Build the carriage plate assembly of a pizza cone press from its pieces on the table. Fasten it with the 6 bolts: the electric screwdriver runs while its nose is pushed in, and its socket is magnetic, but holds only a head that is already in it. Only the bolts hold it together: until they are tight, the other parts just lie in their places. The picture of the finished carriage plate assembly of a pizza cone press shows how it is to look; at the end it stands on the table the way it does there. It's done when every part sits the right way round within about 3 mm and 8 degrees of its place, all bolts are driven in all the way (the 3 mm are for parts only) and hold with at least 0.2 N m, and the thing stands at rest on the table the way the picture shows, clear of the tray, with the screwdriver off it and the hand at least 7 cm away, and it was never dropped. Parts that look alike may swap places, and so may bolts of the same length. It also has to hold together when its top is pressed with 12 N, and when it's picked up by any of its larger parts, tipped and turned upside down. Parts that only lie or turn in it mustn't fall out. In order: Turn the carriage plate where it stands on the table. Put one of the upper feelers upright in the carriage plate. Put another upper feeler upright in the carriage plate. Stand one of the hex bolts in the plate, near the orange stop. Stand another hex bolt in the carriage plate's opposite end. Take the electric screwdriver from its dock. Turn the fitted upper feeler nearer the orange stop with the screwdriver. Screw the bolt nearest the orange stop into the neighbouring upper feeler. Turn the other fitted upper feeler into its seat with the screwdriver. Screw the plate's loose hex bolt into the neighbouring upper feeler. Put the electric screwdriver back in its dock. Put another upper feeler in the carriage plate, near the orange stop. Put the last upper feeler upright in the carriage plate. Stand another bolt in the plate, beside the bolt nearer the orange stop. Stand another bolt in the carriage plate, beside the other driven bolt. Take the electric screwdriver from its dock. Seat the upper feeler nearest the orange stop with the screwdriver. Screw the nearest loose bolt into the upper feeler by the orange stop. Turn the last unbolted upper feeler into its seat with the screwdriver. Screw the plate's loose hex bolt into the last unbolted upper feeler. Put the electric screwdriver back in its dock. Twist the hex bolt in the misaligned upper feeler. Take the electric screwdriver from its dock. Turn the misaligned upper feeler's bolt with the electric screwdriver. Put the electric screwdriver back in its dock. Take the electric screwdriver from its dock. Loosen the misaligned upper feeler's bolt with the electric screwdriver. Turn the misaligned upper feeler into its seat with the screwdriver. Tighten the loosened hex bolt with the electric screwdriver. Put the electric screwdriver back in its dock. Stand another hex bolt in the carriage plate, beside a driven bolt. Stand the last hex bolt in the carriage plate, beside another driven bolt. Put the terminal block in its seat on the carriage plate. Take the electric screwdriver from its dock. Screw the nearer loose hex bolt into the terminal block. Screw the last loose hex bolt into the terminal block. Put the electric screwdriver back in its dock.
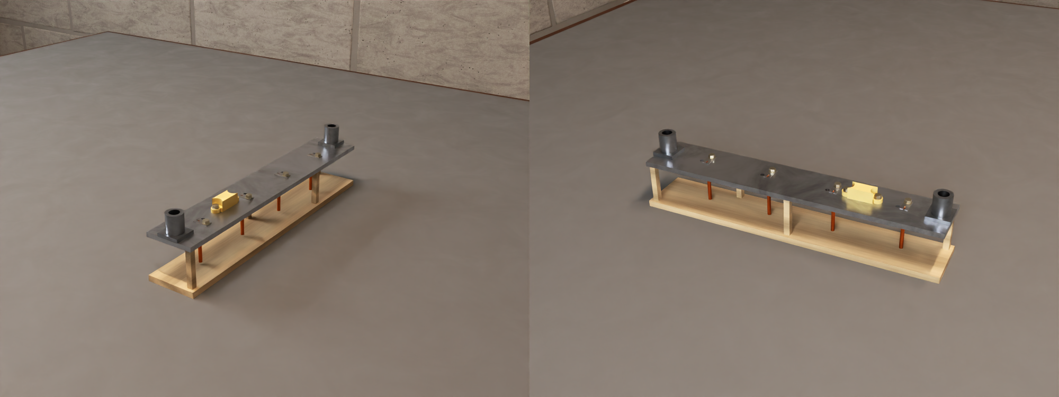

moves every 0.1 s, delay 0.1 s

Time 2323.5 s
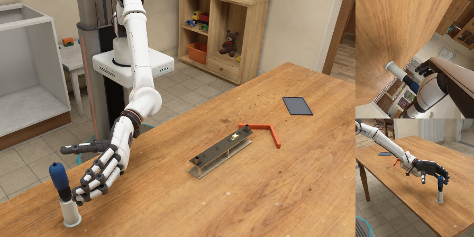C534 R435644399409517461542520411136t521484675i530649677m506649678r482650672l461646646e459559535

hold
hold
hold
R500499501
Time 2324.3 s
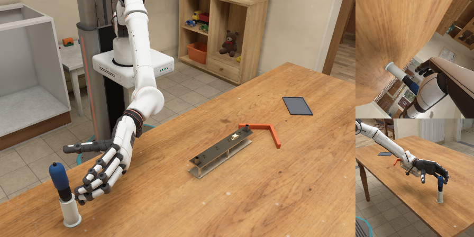C534 R436644400409517462541520411136t521484675i530649677m506649678r482650672l461646646e459559536

done
